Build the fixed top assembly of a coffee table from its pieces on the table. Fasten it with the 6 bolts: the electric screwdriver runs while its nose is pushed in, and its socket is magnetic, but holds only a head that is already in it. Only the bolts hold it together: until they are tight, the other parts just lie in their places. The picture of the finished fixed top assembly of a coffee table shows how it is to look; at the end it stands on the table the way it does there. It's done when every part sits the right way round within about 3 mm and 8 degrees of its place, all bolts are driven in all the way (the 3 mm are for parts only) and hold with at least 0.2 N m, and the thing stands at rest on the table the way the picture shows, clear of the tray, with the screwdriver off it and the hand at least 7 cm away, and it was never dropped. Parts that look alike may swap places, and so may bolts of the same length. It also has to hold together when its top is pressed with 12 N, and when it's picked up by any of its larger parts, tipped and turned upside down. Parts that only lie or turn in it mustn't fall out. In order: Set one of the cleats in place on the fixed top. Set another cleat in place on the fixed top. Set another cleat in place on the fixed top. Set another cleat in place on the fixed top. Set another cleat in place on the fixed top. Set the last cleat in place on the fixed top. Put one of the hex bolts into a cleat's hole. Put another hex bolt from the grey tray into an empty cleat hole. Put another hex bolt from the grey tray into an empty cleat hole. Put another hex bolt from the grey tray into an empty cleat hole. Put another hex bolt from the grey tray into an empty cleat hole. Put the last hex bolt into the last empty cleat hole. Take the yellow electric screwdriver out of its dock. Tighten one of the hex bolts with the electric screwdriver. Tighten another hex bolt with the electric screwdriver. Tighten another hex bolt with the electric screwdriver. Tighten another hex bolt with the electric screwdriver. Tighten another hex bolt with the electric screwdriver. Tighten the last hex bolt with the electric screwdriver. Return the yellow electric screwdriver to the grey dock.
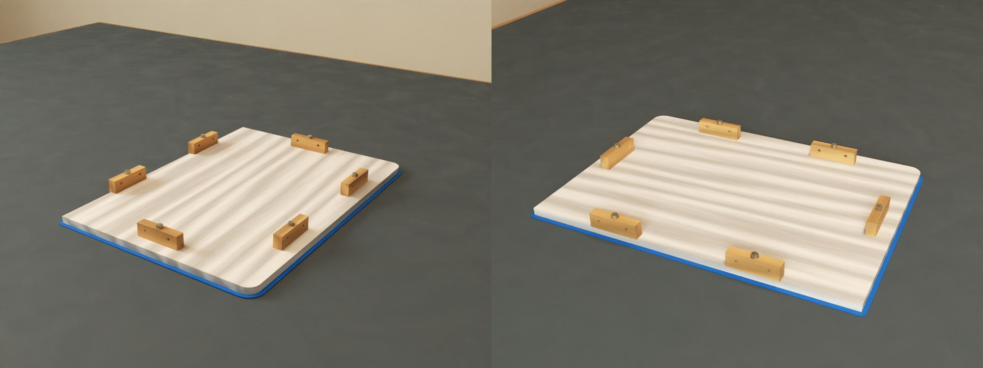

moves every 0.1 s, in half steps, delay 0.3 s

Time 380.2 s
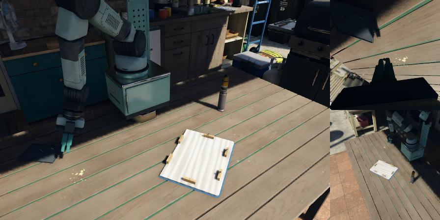C534 R408657413474589463589537527006e443525432

R599496483526484516500
R599498486526484516500
R600500489527482514500
R599500493528482513500
R598500497528484513500
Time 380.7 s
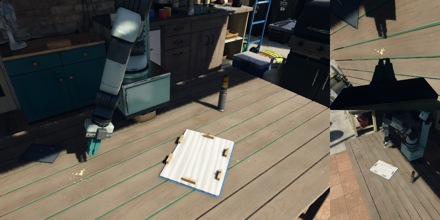C534 R437656408463591481576541551006e485527433

R598502500528484513500
R598502503528482513500
R597502507530484511500
R598504510531484510500
R598506513534484509500
